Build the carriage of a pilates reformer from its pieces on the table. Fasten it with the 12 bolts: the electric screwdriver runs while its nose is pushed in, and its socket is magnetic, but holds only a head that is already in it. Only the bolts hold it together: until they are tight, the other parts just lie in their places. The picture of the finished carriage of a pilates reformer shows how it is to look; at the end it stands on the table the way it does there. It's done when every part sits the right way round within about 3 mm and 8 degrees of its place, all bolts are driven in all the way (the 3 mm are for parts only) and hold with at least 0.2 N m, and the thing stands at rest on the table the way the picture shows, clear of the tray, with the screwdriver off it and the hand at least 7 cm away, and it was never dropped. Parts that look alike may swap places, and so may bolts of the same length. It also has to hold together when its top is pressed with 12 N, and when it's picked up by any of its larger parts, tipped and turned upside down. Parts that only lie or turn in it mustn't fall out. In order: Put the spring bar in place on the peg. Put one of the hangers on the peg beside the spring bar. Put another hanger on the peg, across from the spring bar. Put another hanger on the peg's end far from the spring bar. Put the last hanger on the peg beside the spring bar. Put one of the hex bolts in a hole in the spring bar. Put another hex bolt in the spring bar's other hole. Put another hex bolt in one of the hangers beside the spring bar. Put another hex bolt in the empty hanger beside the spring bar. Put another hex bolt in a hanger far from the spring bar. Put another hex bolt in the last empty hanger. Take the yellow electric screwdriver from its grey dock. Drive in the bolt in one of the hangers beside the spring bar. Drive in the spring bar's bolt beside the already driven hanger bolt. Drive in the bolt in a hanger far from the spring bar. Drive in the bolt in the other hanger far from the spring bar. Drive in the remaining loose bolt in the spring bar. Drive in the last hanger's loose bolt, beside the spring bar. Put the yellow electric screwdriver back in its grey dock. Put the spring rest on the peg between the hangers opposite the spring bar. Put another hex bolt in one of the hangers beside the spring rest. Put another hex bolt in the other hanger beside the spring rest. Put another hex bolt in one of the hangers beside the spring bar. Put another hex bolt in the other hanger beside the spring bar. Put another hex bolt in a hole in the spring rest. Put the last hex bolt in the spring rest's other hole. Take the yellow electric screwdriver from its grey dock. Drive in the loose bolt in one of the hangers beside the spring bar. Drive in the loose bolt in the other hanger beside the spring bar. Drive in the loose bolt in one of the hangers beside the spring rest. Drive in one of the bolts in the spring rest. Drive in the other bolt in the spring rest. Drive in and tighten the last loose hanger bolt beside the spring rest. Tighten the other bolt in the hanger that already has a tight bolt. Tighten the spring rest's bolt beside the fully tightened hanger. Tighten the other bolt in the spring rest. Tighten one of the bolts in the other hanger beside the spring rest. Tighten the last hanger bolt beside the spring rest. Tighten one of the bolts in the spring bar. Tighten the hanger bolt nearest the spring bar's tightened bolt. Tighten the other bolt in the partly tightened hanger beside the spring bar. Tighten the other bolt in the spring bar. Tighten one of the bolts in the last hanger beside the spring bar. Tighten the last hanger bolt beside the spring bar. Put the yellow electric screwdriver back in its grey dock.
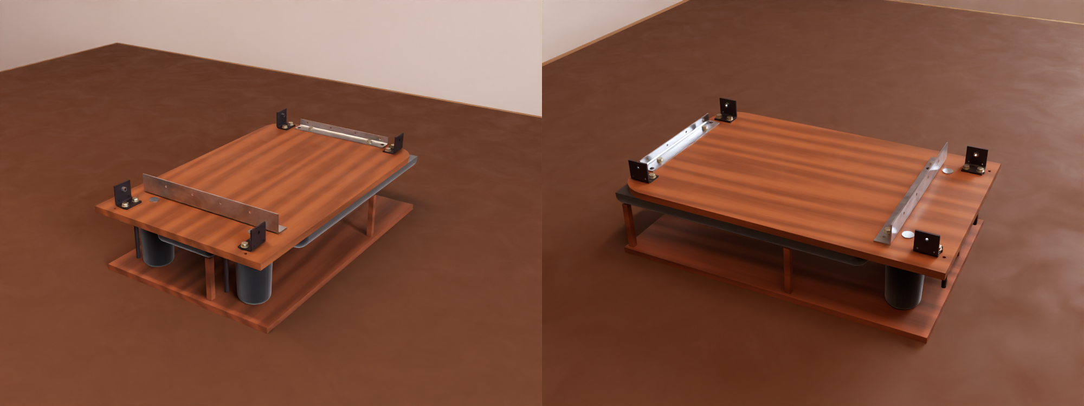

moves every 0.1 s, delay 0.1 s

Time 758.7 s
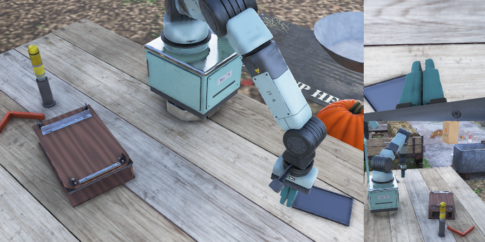C541 R565705402500600500420500560006e525590445

R448491501501541500500
R449493503501541500500
R448492504501542501500
R450492505500541501500
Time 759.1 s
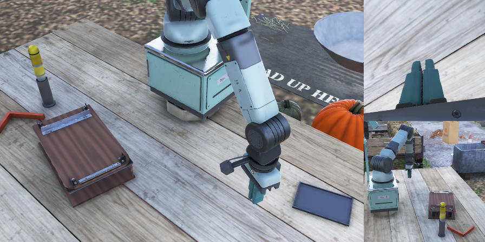C541 R544701402500600500468500595006e516581448

R450491507500541500500
R450492509500541500500
R452493511500541500500e487485510
R452494513501542500500
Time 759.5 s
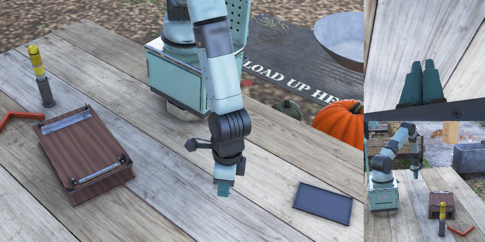C541 R524698405500600500525500597006e509574451

R452494515500541500500
R453494517500540500500
R452494520500542500500
R453494522501542500500
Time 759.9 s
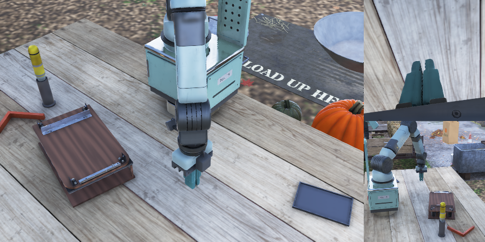C541 R504696411500600500575500566006e503568455

R454496524501541500500
R454496526500542501500
R457495527500540501500
R458494529500541500500
